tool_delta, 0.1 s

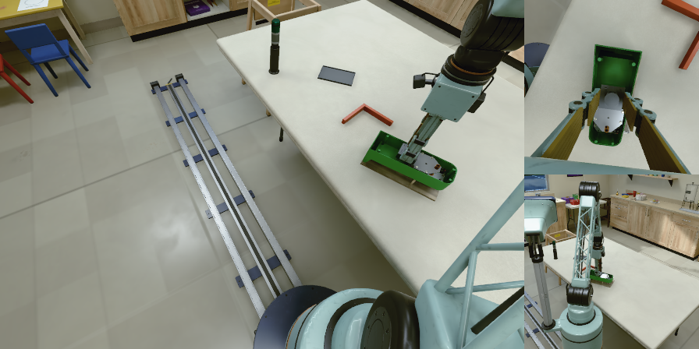R 438 555 456, 4 100 -3, 58 0 81, 49. Base. Head 2 57. Camera 664, 0 84 55, 100 0 0

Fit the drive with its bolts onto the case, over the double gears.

R500500500500502500490 B500500500
